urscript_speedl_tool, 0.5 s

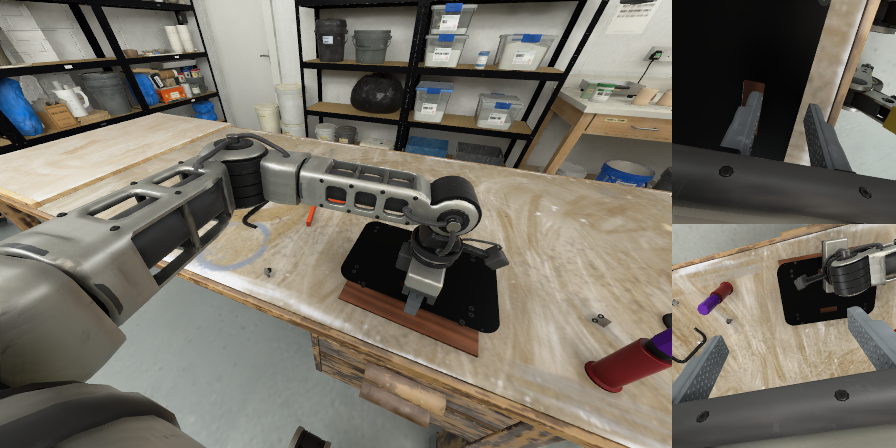R 249 -26 183, 0 100 0, -93 0 37, 110. L 145 379 241, 0 100 1, -45 0 -89, 40. Base. Head 22 40. Camera 466, 0 64 77, 100 0 0

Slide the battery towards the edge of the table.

speedl(in_tool([0.000, 0.000, 0.000, 0.00, 0.00, 0.00]), a=5) # right
rq_move(0) # right
speedl(in_tool([-0.019, 0.005, -0.097, 0.01, -0.01, -0.04]), a=5) # left
rq_move(164) # left
set_base([0.000, 0.000, 0.000])
set_head([0.00, 0.00])
